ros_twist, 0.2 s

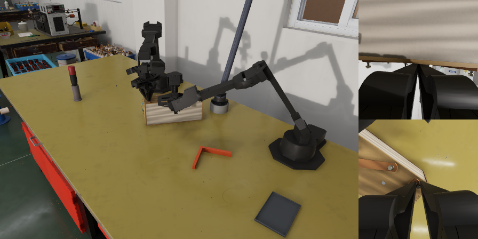R 382 -123 142, 0 3 -100, 99 17 0, 6. L 277 -64 135, -56 -77 -31, 81 -59 -1, 0. Camera 1002 781 664, -58 -64 -50, -74 67 1

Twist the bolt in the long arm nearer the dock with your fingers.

right_twist: {linear: {x: -0.002, y: 0.007, z: -0.001}, angular: {x: 0.01, y: -0.07, z: 1.92}}
right_gripper: {position: 0.000}
left_twist: {linear: {x: 0.000, y: 0.000, z: 0.000}, angular: {x: 0.00, y: 0.00, z: 0.00}}
left_gripper: {position: 0.000}
